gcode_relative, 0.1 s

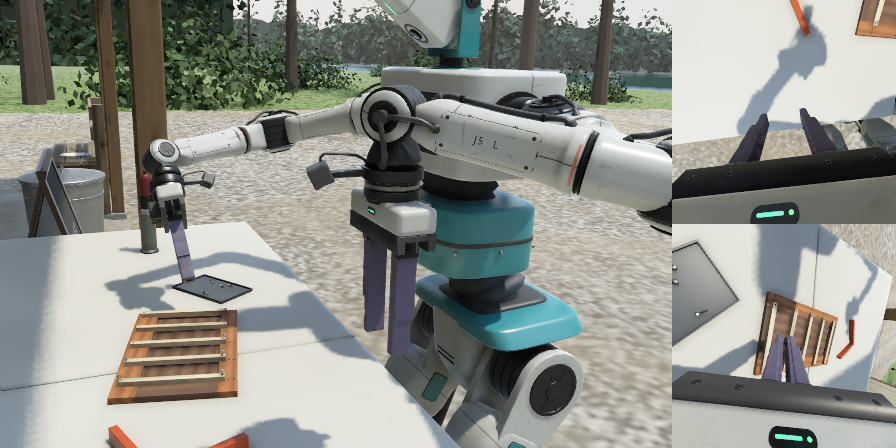R 499 -201 847, -8 62 -78, 13 78 61, 6. L 341 330 938, 0 0 -100, 0 -100 0, 56. Base. Camera 656 948 1257, -36 -90 -26, -93 37 2

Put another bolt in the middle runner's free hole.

T1 G91 G1 X10.7 Y10.7 Z0.6 A0.6 B-6.6 C5.7 S0.0
